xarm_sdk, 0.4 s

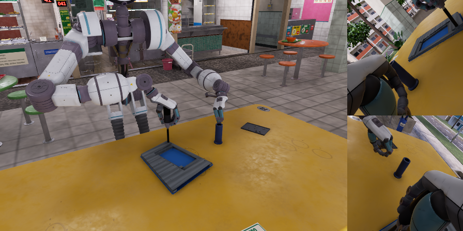R 486 82 905, -5 1 -100, 57 82 -2, 24, tips 21 30 152, 35 72 154, 9 77 153. L 500 411 817, 38 -7 -92, -70 63 -34, 0, tips 24 -50 132, 28 -67 134, 9 -56 80. Base. Camera 1529 -368 1458, -83 38 -42, 43 90 -3
right.set_servo_cartesian([485.7, 82.1, 905.2, -179.0, -2.8, 145.0])
right.set_gripper_position(170)
right.move_thumb(21.1, 30.3, 152.5)
right.move_index(34.7, 72.4, 154.1)
right.move_middle(8.5, 76.7, 153.2)
left.set_servo_cartesian([499.6, 410.9, 817.1, -160.0, 11.2, -128.3])
left.set_gripper_position(0)
left.move_thumb(24.4, -50.0, 132.4)
left.move_index(27.7, -66.6, 134.3)
left.move_middle(8.9, -55.7, 80.3)
base.move(0.0, 0.0, 0.0)

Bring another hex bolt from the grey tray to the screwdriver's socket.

right.set_servo_cartesian([485.6, 81.9, 897.2, -179.1, -3.0, 145.1])
right.set_gripper_position(61)
right.move_thumb(25.2, 63.3, 142.5)
right.move_index(31.0, 57.9, 148.0)
right.move_middle(7.4, 61.3, 146.6)
left.set_servo_cartesian([489.3, 321.2, 820.8, -156.7, 18.7, -140.1])
left.move_thumb(24.5, -51.6, 131.8)
left.move_index(27.8, -64.0, 132.7)
left.move_middle(8.9, -55.8, 79.9)
base.move(0.1, 0.0, 0.0)
